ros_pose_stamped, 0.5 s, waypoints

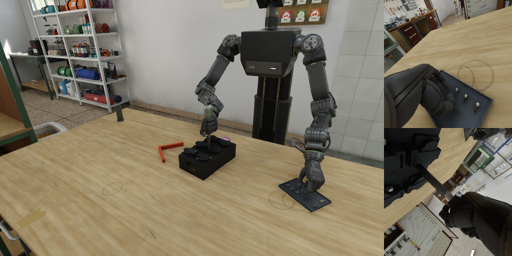R 675 -42 185, 96 -26 -10, 24 96 -16, 0, tips 30 53 86, 16 30 59, 4 26 63, -7 22 60, -18 23 58. L 604 342 17, 20 -28 -94, -81 -58 0, 6, tips 14 -26 91, 15 -53 92, 5 -37 62, -9 -34 55, -18 -33 50. Base. Camera 1338 426 577, -72 -55 -42, -59 81 -5
right_pose: {position: {x: 0.6750, y: -0.0420, z: 0.1854}, orientation: {x: 0.037, y: 0.740, z: -0.140, w: 0.656}}
right_gripper: {position: 0.0000}
right_thumb: {thumb_x: 0.0298, thumb_y: 0.0532, thumb_z: 0.0860}
right_index: {index_x: 0.0164, index_y: 0.0299, index_z: 0.0594}
right_middle: {middle_x: 0.0043, middle_y: 0.0263, middle_z: 0.0627}
right_ring: {ring_x: -0.0072, ring_y: 0.0225, ring_z: 0.0597}
right_little: {little_x: -0.0176, little_y: 0.0229, little_z: 0.0585}
left_pose: {position: {x: 0.6044, y: 0.3421, z: 0.0170}, orientation: {x: 0.877, y: -0.449, z: 0.154, w: 0.081}}
left_gripper: {position: 0.0058}
left_thumb: {thumb_x: 0.0142, thumb_y: -0.0263, thumb_z: 0.0908}
left_index: {index_x: 0.0148, index_y: -0.0526, index_z: 0.0916}
left_middle: {middle_x: 0.0055, middle_y: -0.0368, middle_z: 0.0624}
left_ring: {ring_x: -0.0085, ring_y: -0.0342, ring_z: 0.0554}
left_little: {little_x: -0.0180, little_y: -0.0331, little_z: 0.0497}
base: {forward: 0.0000, left: 0.0000, turn_left: 0.000}

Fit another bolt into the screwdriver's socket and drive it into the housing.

right_pose: {position: {x: 0.6756, y: -0.0421, z: 0.1851}, orientation: {x: 0.037, y: 0.739, z: -0.140, w: 0.658}}
right_thumb: {thumb_x: 0.0288, thumb_y: 0.0552, thumb_z: 0.0853}
right_index: {index_x: 0.0162, index_y: 0.0378, index_z: 0.0467}
right_middle: {middle_x: 0.0053, middle_y: 0.0383, middle_z: 0.0457}
right_ring: {ring_x: -0.0090, ring_y: 0.0373, ring_z: 0.0444}
right_little: {little_x: -0.0184, little_y: 0.0339, little_z: 0.0365}
left_pose: {position: {x: 0.6098, y: 0.3352, z: 0.0078}, orientation: {x: 0.877, y: -0.449, z: 0.154, w: 0.081}}
left_gripper: {position: 0.0056}
left_thumb: {thumb_x: 0.0148, thumb_y: -0.0260, thumb_z: 0.0905}
left_index: {index_x: 0.0144, index_y: -0.0525, index_z: 0.0915}
left_middle: {middle_x: 0.0054, middle_y: -0.0369, middle_z: 0.0626}
left_ring: {ring_x: -0.0085, ring_y: -0.0342, ring_z: 0.0555}
left_little: {little_x: -0.0179, little_y: -0.0331, little_z: 0.0495}
base: {forward: 0.0000, left: 0.0001, turn_left: 0.000}
